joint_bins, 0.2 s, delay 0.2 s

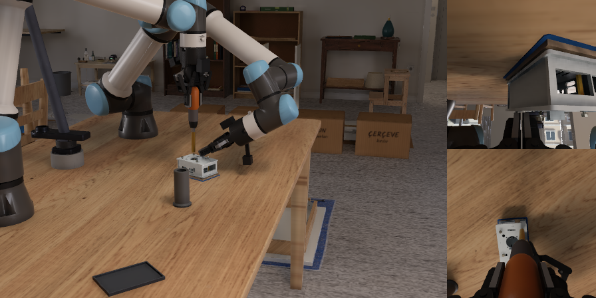R joints 40 12 95 107 90 -110, 402 46 223, -1 0 -100, 50 87 -1, 34. L joints 23 45 73 59 73 10, 445 38 70, -86 4 -51, -5 -100 0, 2. Camera 910 -1527 524, -25 93 -27, 97 26 0

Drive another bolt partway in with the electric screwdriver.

128 127 130 128 128 147 0 128 127 127 127 128 128 9
